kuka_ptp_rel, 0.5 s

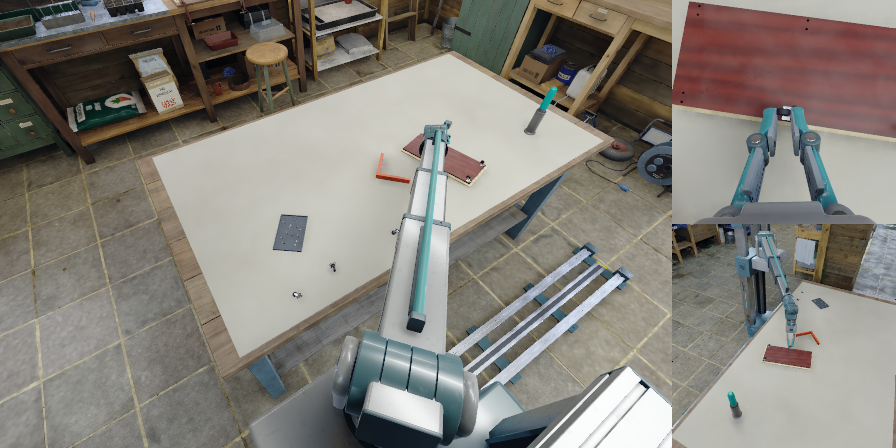R joints 49 78 189 171 -11 -45 21, 632 -722 50, 24 -50 -83, -90 -44 0, 14. Torso joints 680. Base. Camera 18 130 902, 51 -33 -79, -54 -84 0

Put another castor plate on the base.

PTP_REL {A1 -0.19, A2 -1.17, A3 0.1, A4 0.1, A5 -1.20, A6 2.63, A7 1.82}
GRIP(9.1)
